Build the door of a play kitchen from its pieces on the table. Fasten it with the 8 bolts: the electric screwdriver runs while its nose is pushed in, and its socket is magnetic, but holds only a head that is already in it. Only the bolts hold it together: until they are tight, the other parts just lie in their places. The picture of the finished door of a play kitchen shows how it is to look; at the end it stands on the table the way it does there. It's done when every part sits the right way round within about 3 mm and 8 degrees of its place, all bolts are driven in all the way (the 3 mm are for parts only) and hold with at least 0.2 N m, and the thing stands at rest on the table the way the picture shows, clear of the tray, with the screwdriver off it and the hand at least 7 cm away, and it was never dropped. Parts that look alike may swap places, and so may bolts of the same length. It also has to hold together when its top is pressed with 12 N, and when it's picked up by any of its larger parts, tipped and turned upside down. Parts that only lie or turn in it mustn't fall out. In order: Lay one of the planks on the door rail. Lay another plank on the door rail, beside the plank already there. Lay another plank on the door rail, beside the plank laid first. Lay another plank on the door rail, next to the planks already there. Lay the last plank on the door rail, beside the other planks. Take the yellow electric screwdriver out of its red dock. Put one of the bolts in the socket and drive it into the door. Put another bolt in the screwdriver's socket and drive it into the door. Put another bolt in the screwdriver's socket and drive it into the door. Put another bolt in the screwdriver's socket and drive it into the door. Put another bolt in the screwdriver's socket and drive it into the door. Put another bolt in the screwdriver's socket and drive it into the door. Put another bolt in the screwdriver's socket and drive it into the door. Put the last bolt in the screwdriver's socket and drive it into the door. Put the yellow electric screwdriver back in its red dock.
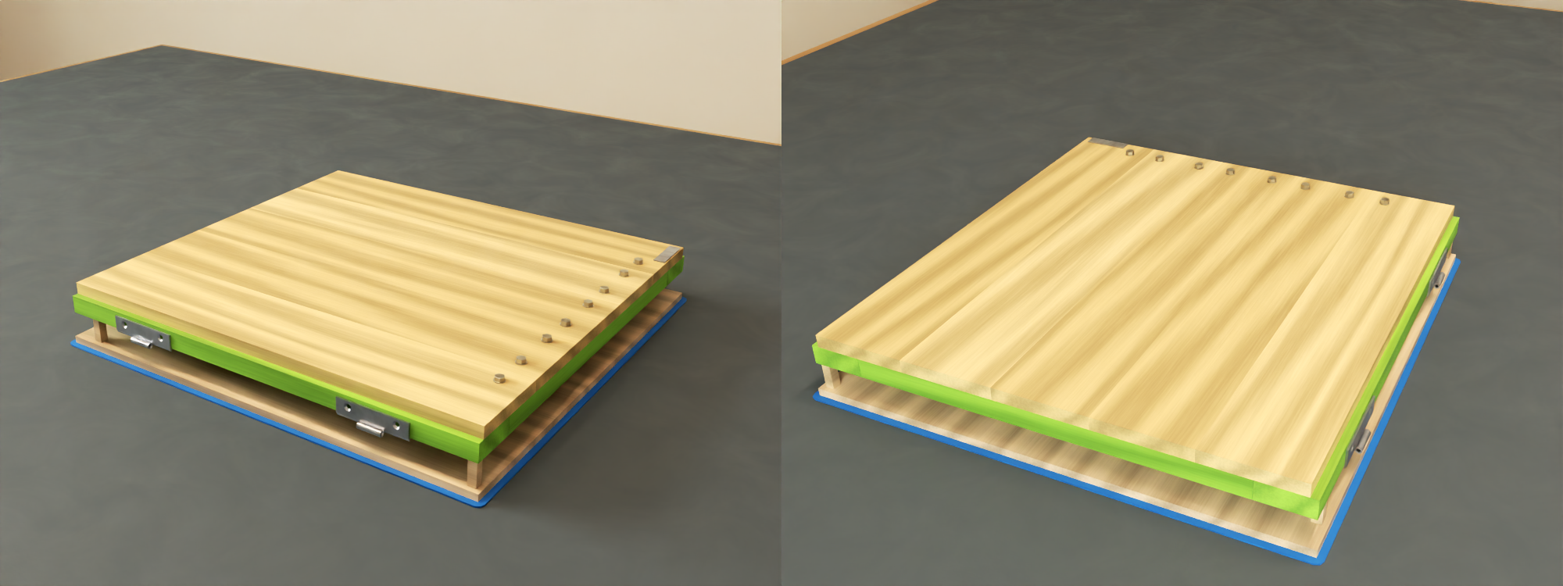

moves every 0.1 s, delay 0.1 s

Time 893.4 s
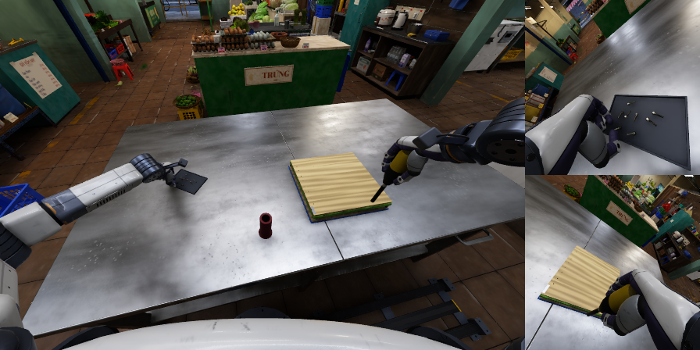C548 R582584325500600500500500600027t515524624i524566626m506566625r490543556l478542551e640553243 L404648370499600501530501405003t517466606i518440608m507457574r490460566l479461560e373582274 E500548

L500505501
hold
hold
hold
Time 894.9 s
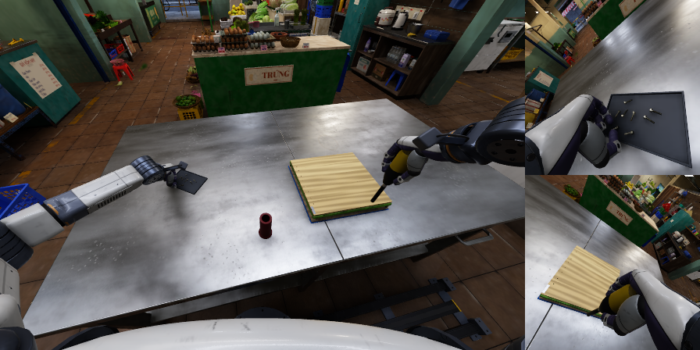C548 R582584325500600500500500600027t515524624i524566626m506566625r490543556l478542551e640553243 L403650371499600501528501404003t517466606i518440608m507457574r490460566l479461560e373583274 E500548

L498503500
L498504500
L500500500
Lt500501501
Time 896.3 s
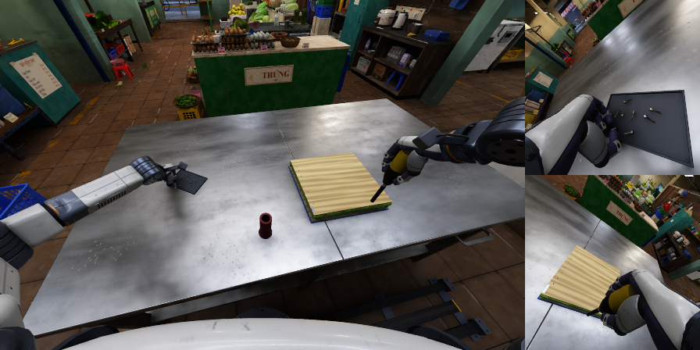C548 R582584325500600500500500600027t516524624i524566625m506566625r490543556l478542551e640553243 L403650371499600501527501404003t518466606i518440608m507457574r490460566l479461560e373583274 E500548

L499503503t499501501
L499503504
L498503504
L498502503
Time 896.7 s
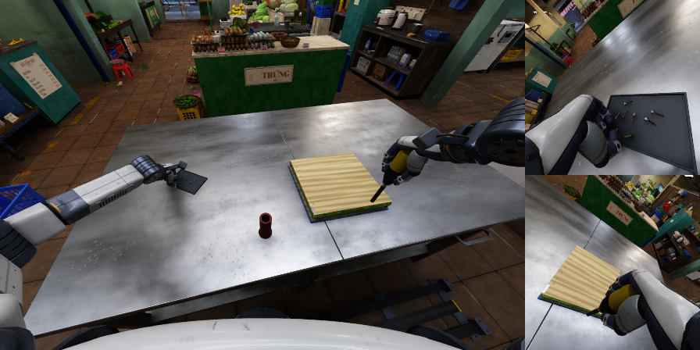C548 R582584325500600500500500600027t516524624i524566625m506566625r490543556l478542551e640553243 L403651372500600501527501404003t517466607i518440608m507457574r490460566l479461560e373583275 E500548

L498503502
Lt500498500i500502500
L498504499t500498499i500502499m500500499r500500499l500500499
Lt501496498i501504498m500500497r500500497l500500497
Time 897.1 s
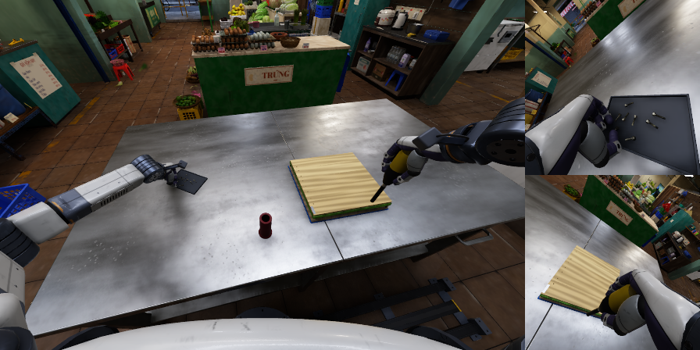C548 R582584325500600500500500600027t516524624i524566625m506566625r490543556l478542551e640553243 L403651373500600501527501404002t517465606i518441608m507457574r490460566l479461560e374583276 E500548

L499504499l501500497
Lm500500497r500500497
Lm500500497r500500497l501499498
Lt500499500i500501500m500500497l500500498
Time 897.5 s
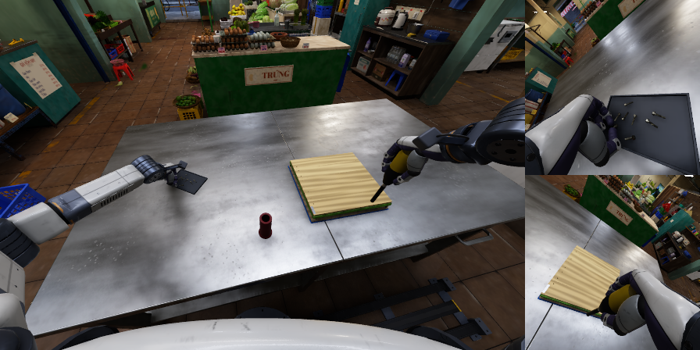C548 R582584325500600500500500600027t516524624i524566625m506566625r490543556l478542551e640553243 L403651373500600501527501404000t518463605i519444606m507457570r490460562l479461556e374583276 E500548

Lm500500497r500500497l500500498
L499503499t500498500m500500497l500500498
Li500501501m500500497r500499498l500499498
Lm500499498
Li500502501m500499498r499499499l500499499
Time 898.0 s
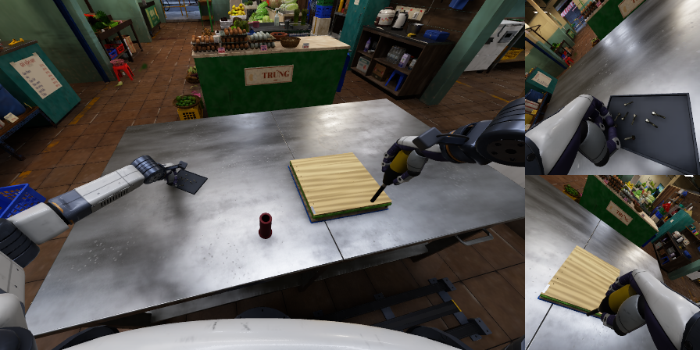C548 R582584325500600500500500600027t516524624i524566625m506566625r490543556l478542551e640553243 L403651373500600501527501404000t518461605i519445606m507457566r491459559l479460553e374583276 E500548

Lt500498499i500502500r499499499l500499499
L499502499
L499500499t500498500r500499499
L499498500
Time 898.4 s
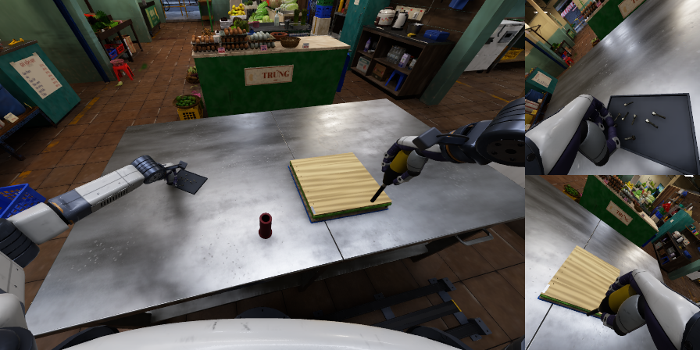C548 R582584325500600500500500600027t516524624i524566625m506566625r490543556l478542551e640553243 L403651373500600501527501404000t518460605i519446606m507456564r490458558l478459552e374583275 E500548

L499495500
L500493500i500502499
L500492500t500498499
L500489500
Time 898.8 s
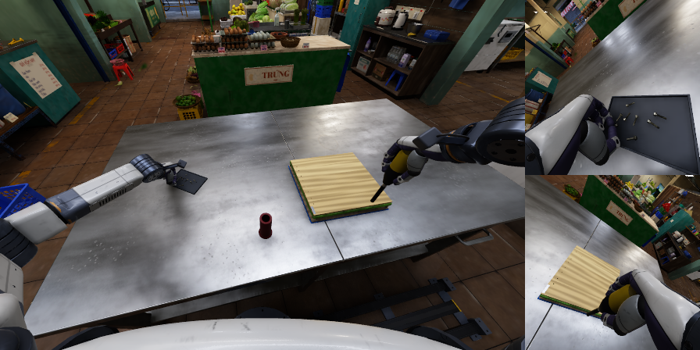C548 R582584325500600500500500600027t516524624i524566625m506566625r490543556l478542551e640553243 L403649373500600501527501404000t518460605i519446606m507456564r490458558l478459552e374583275 E500548

L499485500
L499488500
hold
Rt502528491
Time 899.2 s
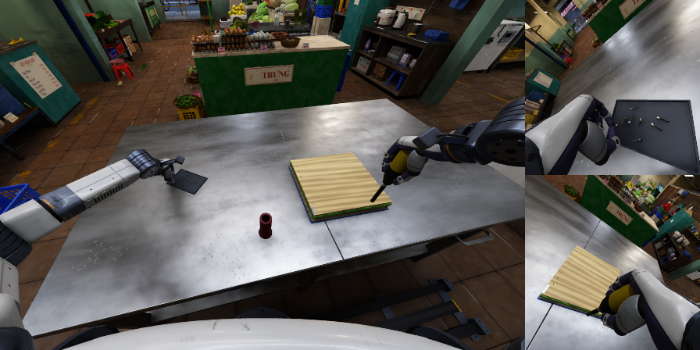C548 R582584325500600500500500600027t516524624i524566625m506566625r490543556l478542551e640553243 L402644373500600501527501404000t518460605i519446606m507456564r490458558l478459552e373581275 E500548

L500500500
hold
Rt503528491
hold
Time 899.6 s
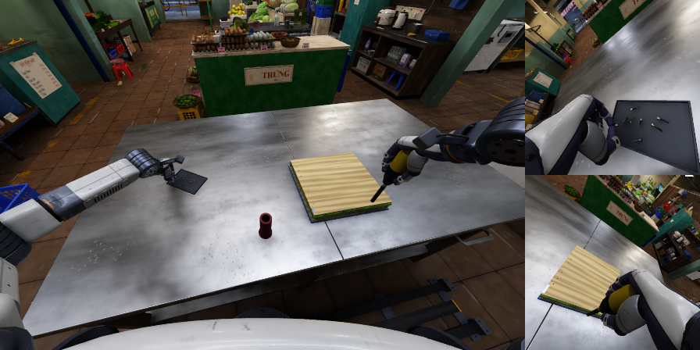C548 R582584325500600500500500600027t515524624i524566625m506566625r490543556l478542551e640553243 L402644373500600501527501404000t518460605i519446606m507456564r490458558l478459552e373581275 E500548

hold
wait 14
Lt500499500
hold
Li501503499
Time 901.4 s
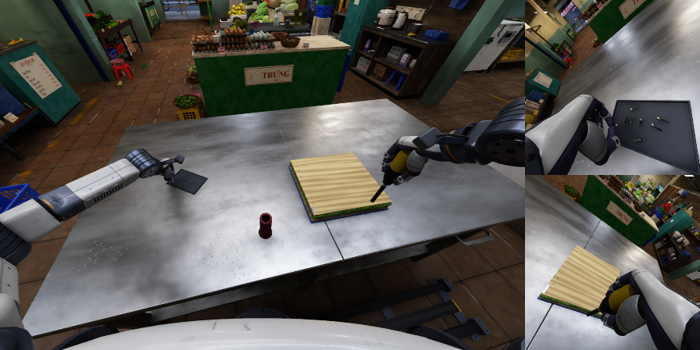C548 R582584325500600500500500600027t515524624i524566625m506566625r490543556l478542551e640553243 L402644373500600501527501404000t518459605i519446606m507456564r490458558l478459552e373581275 E500548

hold
Lt500498499
hold
Lt500497499
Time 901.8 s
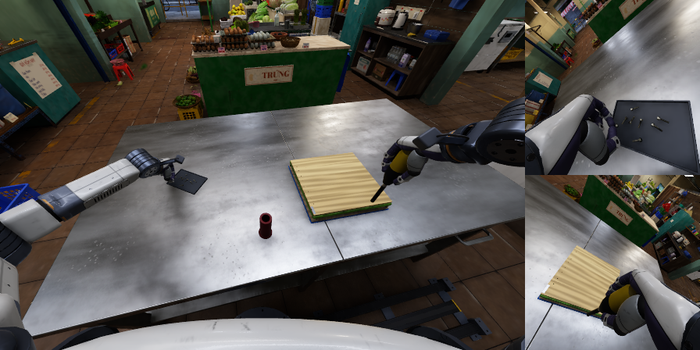C548 R582584325500600500500500600027t515524624i524566625m506566625r490543556l478542551e640553243 L402644373500600501527501404000t518460606i520447607m507456564r490458558l478459552e373581275 E500548

Rt504528491 Li500502499
hold
hold
Li500503499
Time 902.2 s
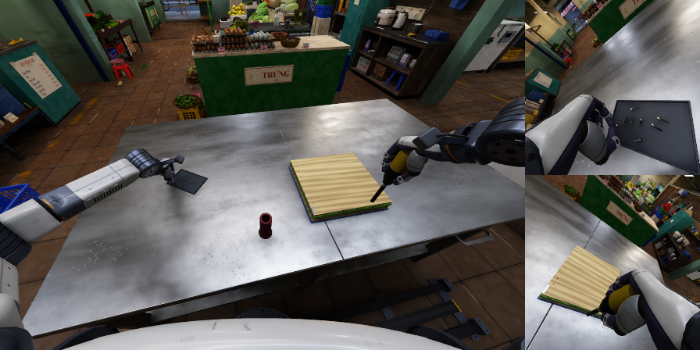C548 R582584325500600500500500600027t516524624i524566625m506566625r490543556l478542551e640553243 L402644373500600501527501404000t518459606i519447607m507456564r490458558l478459552e373581275 E500548

Rt503528491
hold
Lt500497498
hold
hold
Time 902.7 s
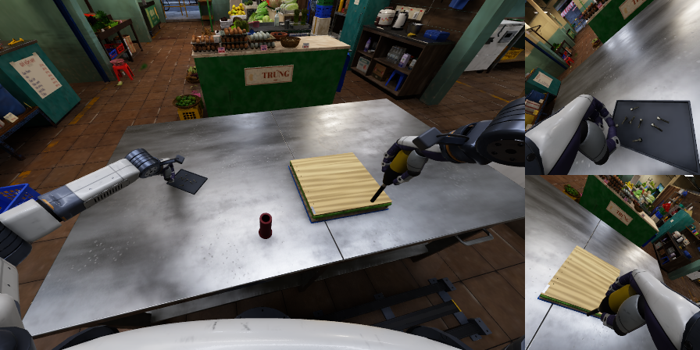C548 R582584325500600500500500600027t516524624i524566625m506566625r490543556l478542551e640553243 L402644373500600501527501404000t518460606i519447607m507456564r490458558l478459552e373581275 E500548

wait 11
Rt502528491
hold
hold
hold
Rt503528491
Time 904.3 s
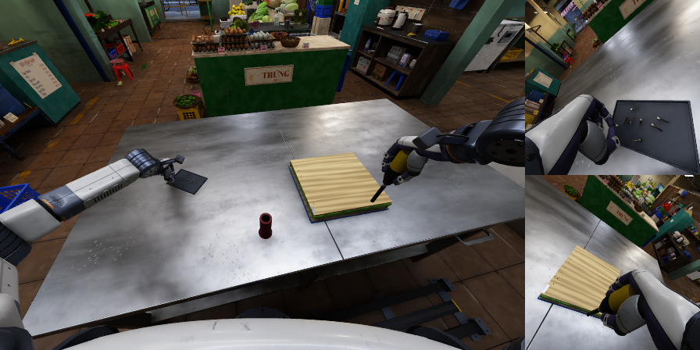C548 R582584325500600500500500600027t515524624i524566625m506566625r490543556l478542551e640553243 L402644373500600501527501404000t518460606i519447607m507456564r490458558l478459552e373581275 E500548

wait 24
Lt501496498
hold
hold
hold
hold
hold
hold
hold
hold
hold
Rt504528491
hold
hold
hold
Rt503528491
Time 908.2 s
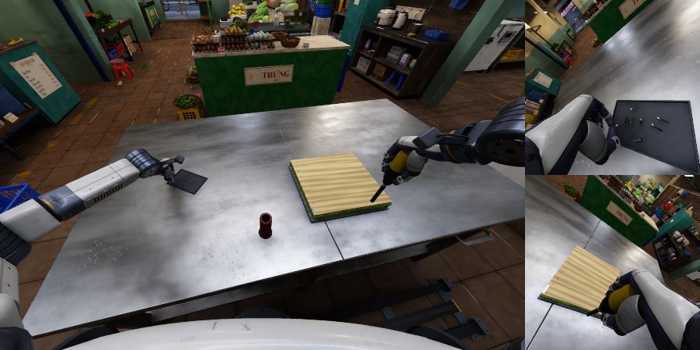C548 R582584325500600500500500600027t516524624i524566625m506566625r490543556l478542551e640553243 L402644373500600501527501404000t518460606i519447607m507456564r490458558l478459552e373581275 E500548

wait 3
R497499501500500501500 L500494500
R492499503501501503500 L502483499500501499500
R485500506502501505500 L507476499500502497500
R479500508502501507500 L517479497500504494500
R474501511502502509500 L526484496501506491500
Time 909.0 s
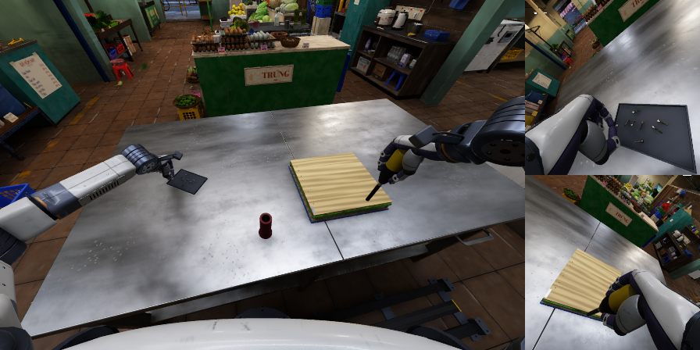C548 R577584327494600502501499600027t516524624i524566625m506566625r490543556l478542551e639555247 L405637373502600501526500403000t518460606i519447607m507456564r490458558l478459552e371579274 E500548

R472500513503502509500 L530489496501507489500
R472500513503502509500 L530492496501507488500
R473500512503502509500t502528491 L531494496501507488500e500499500
R473501511503502510500m501488495 L531494497501507489500
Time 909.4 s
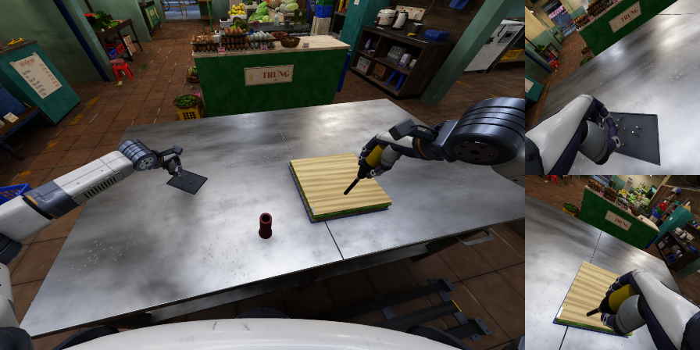C548 R565584332481598505505495600027t516524624i524566625m506566625r490543556l478542551e637559256 L418633371518598502516499401000t518460606i519447607m507456564r490458558l478459552e371578274 E500548

R472501511503502510500 L532493497502507489500
R472501511503502509500m500488495 L532494497501507488500
R472501512503502509500 L531494497501508488500
R472501512503502510500t503528491 L531495497500508489500i500502499
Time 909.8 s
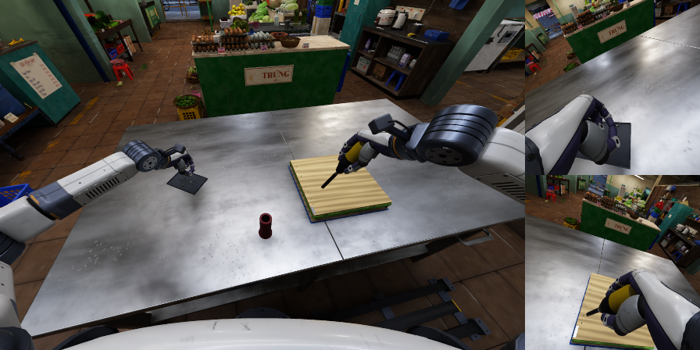C548 R554585336470595509508493599027t515524624i524565625m507566625r490543556l478542551e635562262 L430631370532595501507499400000t518460606i519447607m507456564r490458558l478459552e372580274 E500548

R471500511503502510500 L532495496500507489500
R472500511503502509500 L532496497500507489500
R472501511502502509500 L532496497500507488500
R472501511502502509500e488511519 L531496498499507488500e507505508
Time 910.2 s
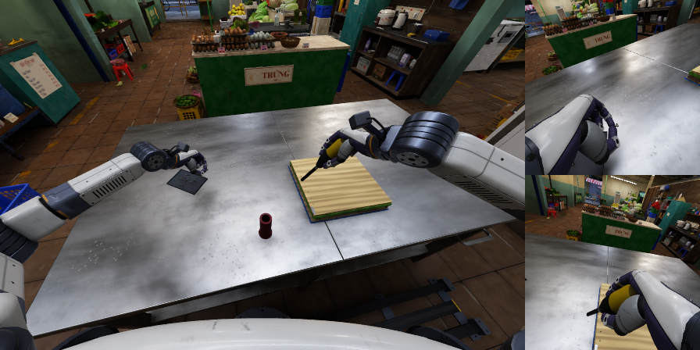C548 R541586342456589515513490599027t515524624i524565625m506566625r490543556l478542551e629570273 L446628368548588496494499400000t518459606i519447607m507456564r490458558l478459552e375583277 E500548

R472501511503502510500t504529491 L532495498499507489500
R473501511503502510500 L532494498499507489500
R473502511503502510500 L532495497498507489500
R473502512503502509500 L531495498498507489500
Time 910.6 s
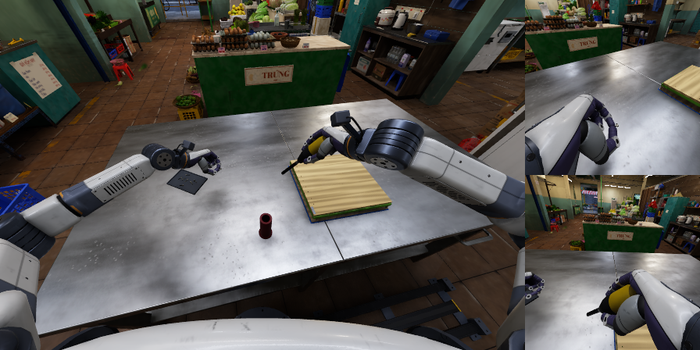C548 R530586346446582518516489598027t515524624i524565625m506566625r490543556l478542551e625574279 L458626367559580490485499401000t518459606i519447607m507456564r490458558l478459552e378585280 E500548

R472502512503502509500 L531494497498508488500
R472504511503502509500 L531494497498508488500
R473506511503502508500e481517515 L531494497498507489500
R475509510502502506500 L530495497497507490500
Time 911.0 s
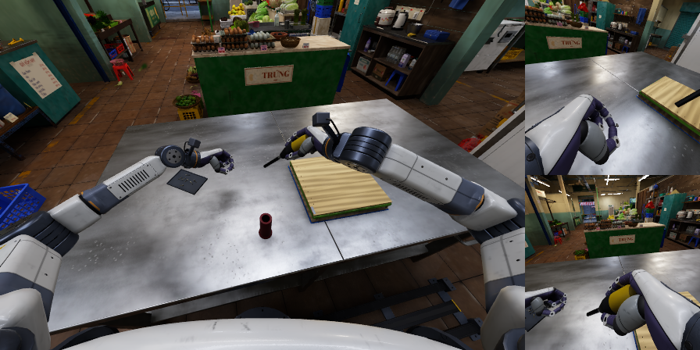C548 R518587352436573523521487597027t515524624i524565625m506566625r490543556l478542551e617582286 L472623366570569481474499403000t518459606i519447607m507456564r490458558l478459552e384591284 E500548

R478512508 L527496497498506491500
R483513506500501502500 L520497498499504492500t500497498
R487512504500500501500 L510499499
R492507503
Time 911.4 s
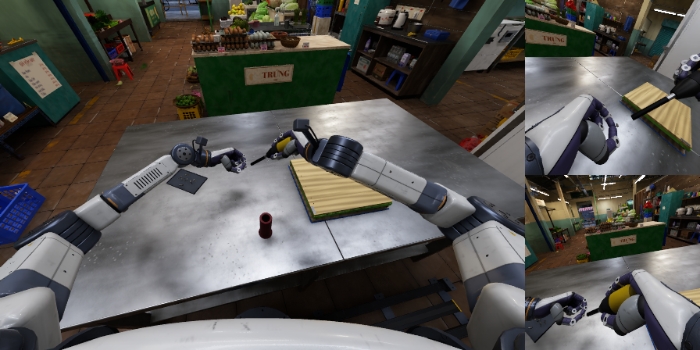C548 R507592356432569525523488596027t515524624i524565625m506566625r490543556l478542551e608588291 L484620364577557472466501406000t518459606i519447607m507456564r490458558l478459552e391596287 E500548

R496503501
hold
hold
Rt505529490
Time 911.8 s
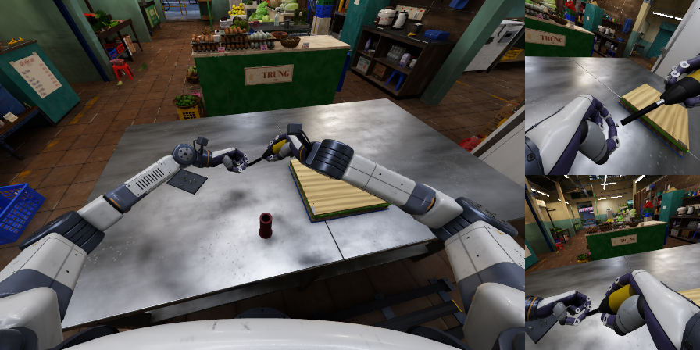C548 R506594356432569525523487596027t515524624i524565625m506566625r490543556l478542551e607589291 L484620364577557472466501406000t518459606i519447607m507456564r490458558l478459552e391596287 E500548

hold
hold
hold
hold
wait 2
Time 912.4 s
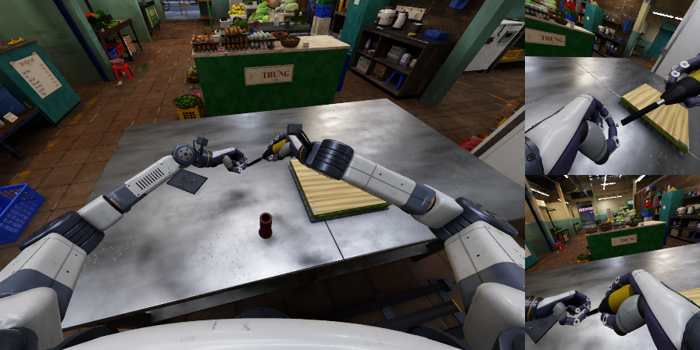C548 R506594356432569525523487596027t516524624i524565625m506566625r490543556l478542551e608589291 L484620364577557472466501406000t518459606i519447607m507456564r490458558l478459552e391596287 E500548

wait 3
Rt503529491
hold
hold
Ri497485495
Rt504529490
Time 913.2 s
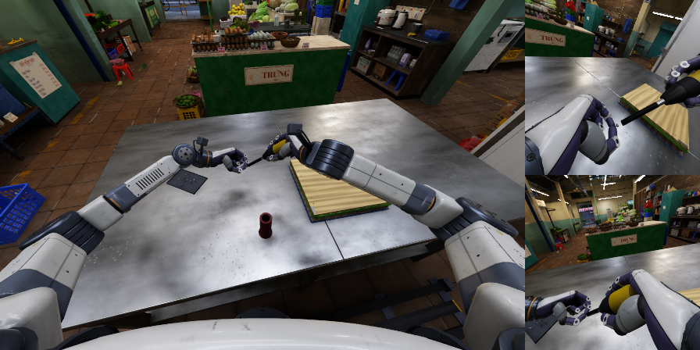C548 R506594356432569525523487596027t516524624i524565625m506566625r490543556l478542551e608589291 L484620364577557472466501406000t518459606i519447607m507456564r490458558l478459552e391596287 E500548

hold
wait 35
Ri498486495 Lt500496497
hold
hold
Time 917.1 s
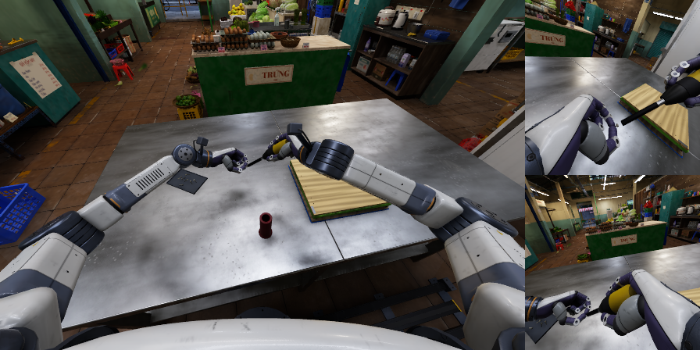C548 R506594356432569525523487596027t516524624i524566625m506566625r490543556l478542551e608589291 L484620364577557472466501406000t518459606i519447607m507456564r490458558l478459552e391596287 E500548

hold
L500499499500500501500
L500497499499499504500
L499495498499498506500
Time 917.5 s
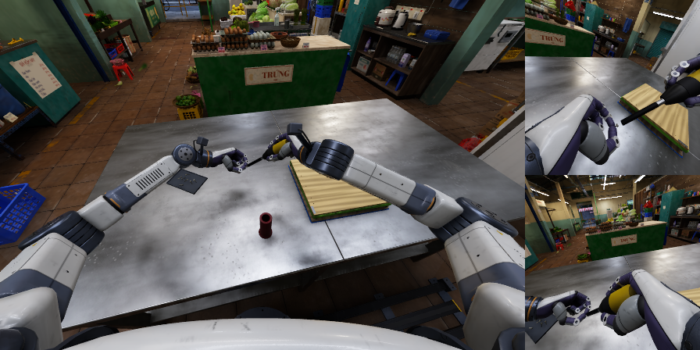C548 R506594356432569525523487596027t516524624i524566625m506566625r490543556l478542551e608589291 L484620364577558472466500406000t518459606i519447607m507456564r490458558l478459552e391595288 E500548

L499495498
L500497499500499502500
hold
Rt503529491
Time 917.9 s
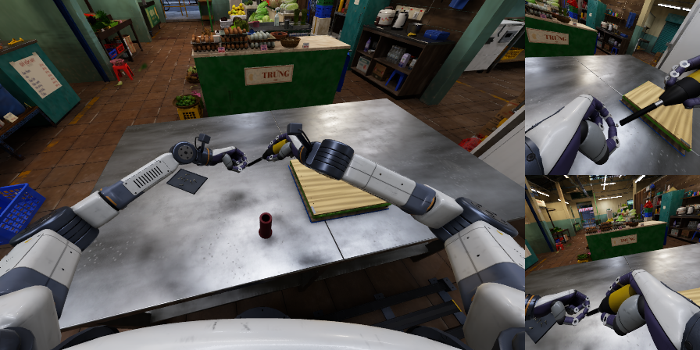C548 R506594356432569525523487596027t516524624i524566625m506566625r490543556l478542551e608589292 L484619364574562474468498405000t518459606i519447607m507456564r490458558l478459552e389593288 E500548

hold
L500499499
Rt503529490 L500499497
L499500496
L500500499
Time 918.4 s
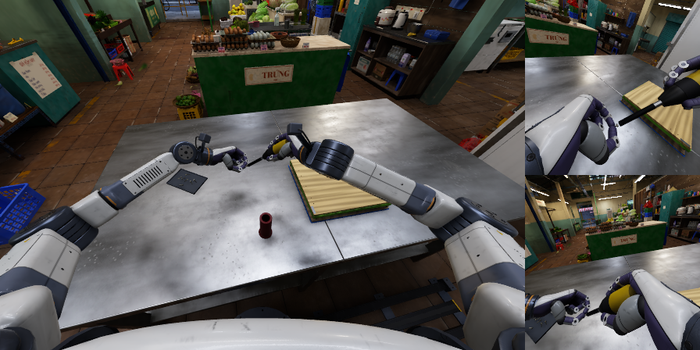C548 R506594356432569525523487596027t516524624i524566625m506566625r490543556l478542551e608589291 L484619363574562474468498405000t518459606i519447607m507456564r490458558l478459552e389593288 E500548

L502499502
L503499504
Ri498486496 L503500503
hold
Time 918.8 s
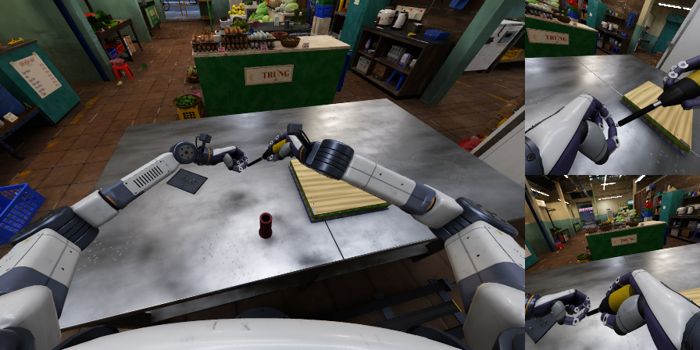C548 R506594356432569525523487596027t516524624i524566625m506566625r490543556l478542551e608589291 L484619364574562474468498405000t518459606i519447607m507456564r490458558l478459552e390593289 E500548

L500499497
L499499495
L499500495
L501499498
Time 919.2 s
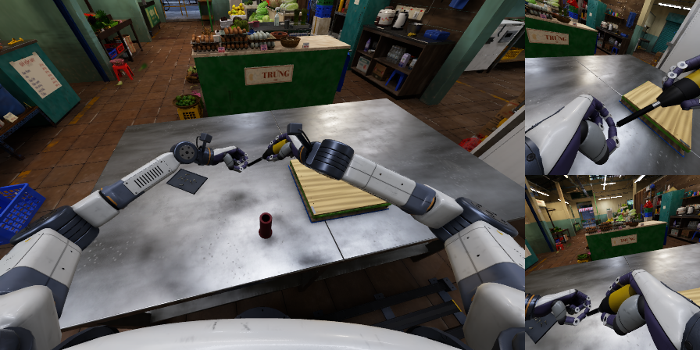C548 R506594356432569525523487596027t516524624i524566625m506566625r490543556l478542551e608589292 L484619363574562474468498405000t518459606i519447607m507456564r490458558l478459552e389593288 E500548

L503499502
L503499504
L503500504
L501500501t500497498
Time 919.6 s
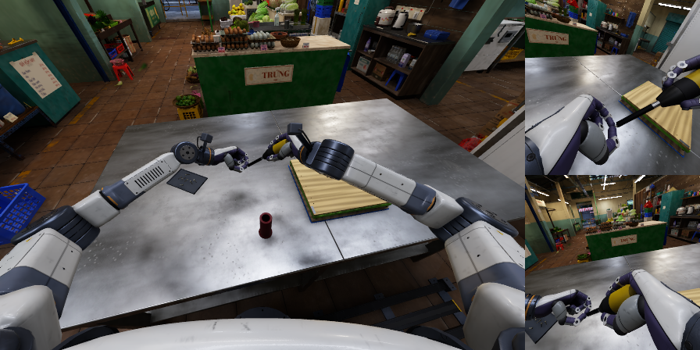C548 R506594356432569525523487596027t516524624i524566625m506566625r490543556l478542551e608589291 L485618364574562474468498405000t518459606i519447607m507456564r490458558l478459552e390593289 E500548

L499500497
L498499495
L498499495
L499499496
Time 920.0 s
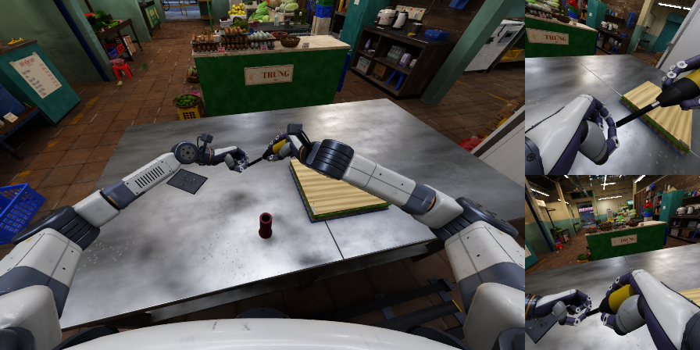C548 R506594356432569525523487596027t516524624i524566625m506566625r490543556l478542551e608589291 L485618363574562474468498405000t517459606i519447607m507456564r490458558l478459552e389593288 E500548

L500499498
hold
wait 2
Lt501497498
hold
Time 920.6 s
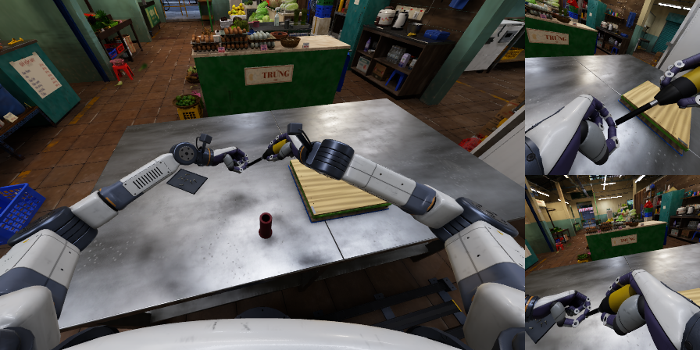C548 R506594356432569525523487596027t516524624i524566625m506566625r490543556l478542551e608589291 L485618362574562474468498405000t517459606i519447607m507456564r490458558l478459552e389593288 E500548

hold
Le527544486
Li501503498
L499503499
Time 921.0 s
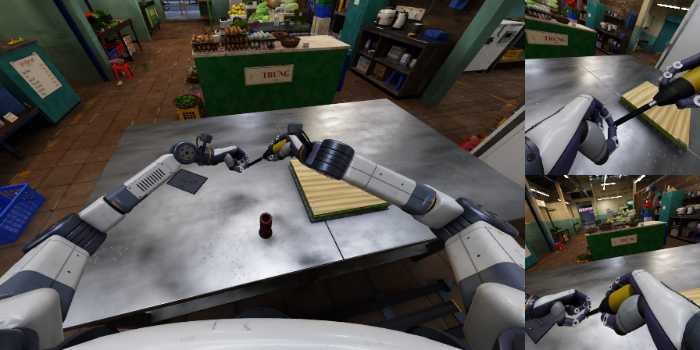C548 R506594356432569525523487596027t516524624i524566625m506566625r490543556l478542551e608589291 L485618362574562473467498406000t517459606i519446608m507456564r490458558l478459552e392598287 E500548

hold
hold
hold
hold
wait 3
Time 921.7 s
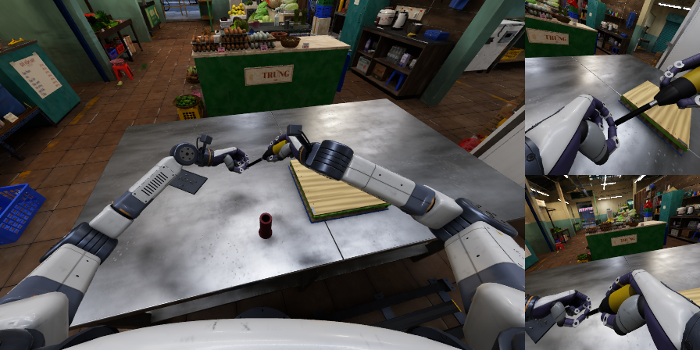C548 R506594356432569525523487596027t516524624i524566625m506566625r490543556l478542551e608589291 L485619362574562474468498405000t518459606i519446607m507456564r490458558l478459552e396604284 E500548

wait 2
Li500504498
hold
Lt501497499
hold
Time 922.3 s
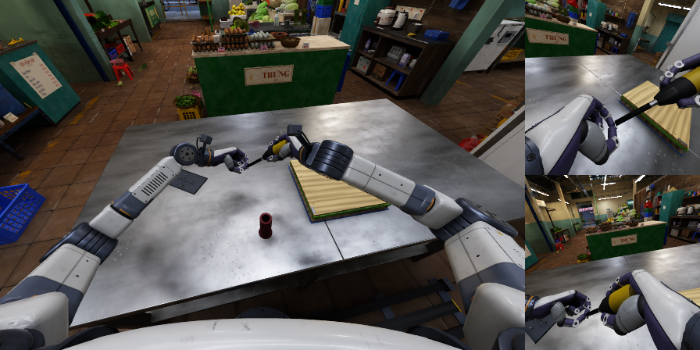C548 R506594356432569525523487596027t516524624i524566625m506566625r490543556l478542551e608589291 L485619362574562474468498405000t518459606i519447608m507456564r490458558l478459552e396604284 E500548

hold
hold
hold
hold
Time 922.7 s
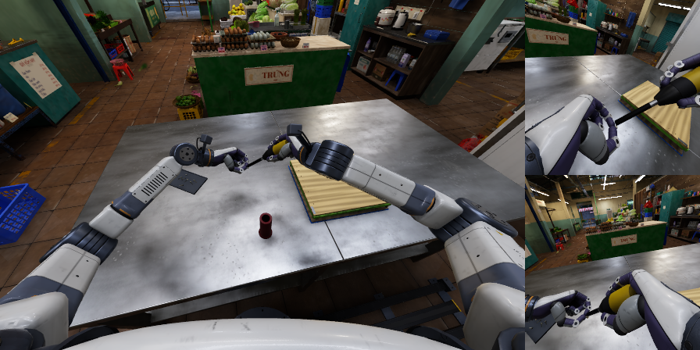C548 R506594356432569525523487596027t516524624i524566625m506566625r490543556l478542551e608589291 L485619362574562474468498405000t518460606i519447607m507456564r490458558l478459552e396604284 E500548

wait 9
L499501500500499499500
L498502500
L497503501
L496503501
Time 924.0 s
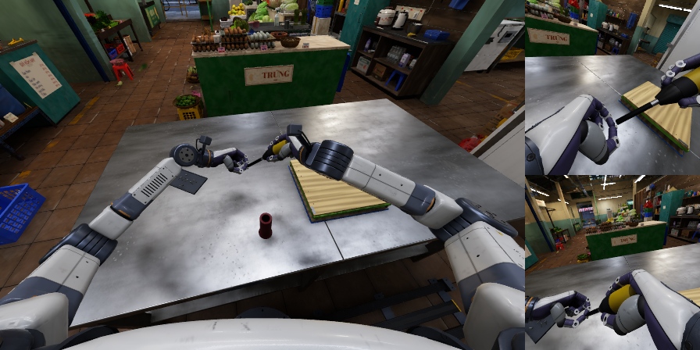C548 R506594356432569525523487596027t516524624i524566625m506566625r490543556l478542551e608589291 L484619362575561474469498405000t518460606i519447607m507456564r490458558l478459552e396605284 E500548

L497504502
L498503503
L500502503
L500500502
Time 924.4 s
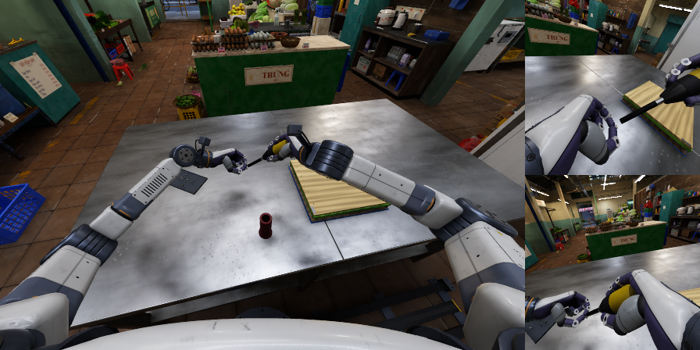C548 R506594356432569525523487596027t516524624i524566625m506566625r490543556l478542551e608589291 L483621364575561474469498405000t518460606i519447607m507456564r490458558l478459552e396605284 E500548

hold
hold
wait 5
Lt500497499
hold
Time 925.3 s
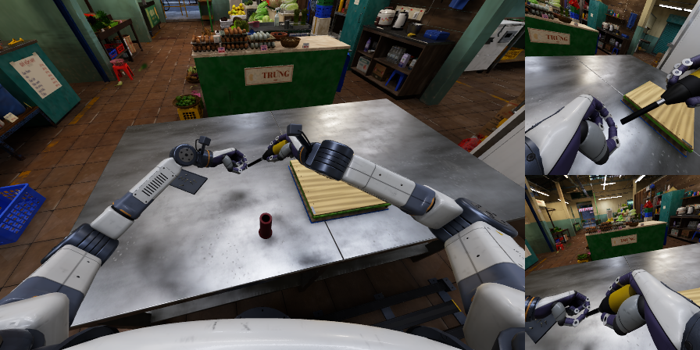C548 R506594356432569525523487596027t516524624i524566625m506566625r490543556l478542551e608589291 L483621364575561474469498405000t518460606i519447607m507456564r490458558l478459552e396605284 E500548

hold
hold
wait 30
Rt504529490
hold
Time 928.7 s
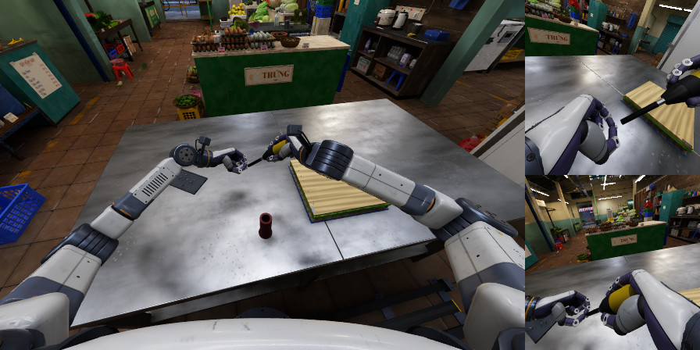C548 R506594356432569525523487596027t516524624i524566625m506566625r490543556l478542551e608589291 L483621364575561474469498405000t518460606i519447608m507456564r490458558l478459552e396605284 E500548

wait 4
Rt503529490
hold
hold
Li501504497
hold
hold
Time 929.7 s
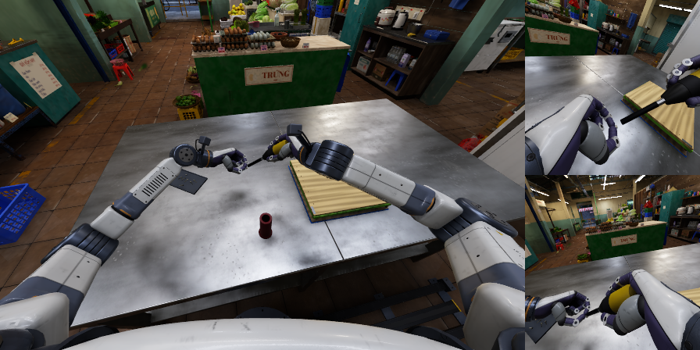C548 R506594356432569525523487596027t516524624i524566625m506566625r490543556l478542551e608589291 L483621364575561474469498405000t518460606i519447607m507456564r490458558l478459552e396605284 E500548

hold
hold
Ri498487496
Li501504498
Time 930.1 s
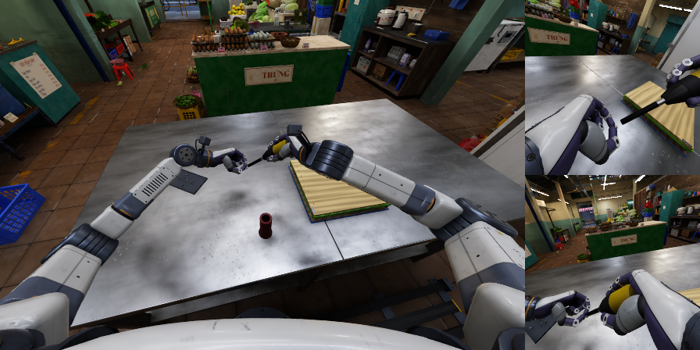C548 R506594356432569525523487596027t516524624i524566625m506566625r490543556l478542551e608589291 L483621364575561474469498405000t518460606i519447607m507456564r490458558l478459552e396605284 E500548

hold
hold
hold
Lt500496498
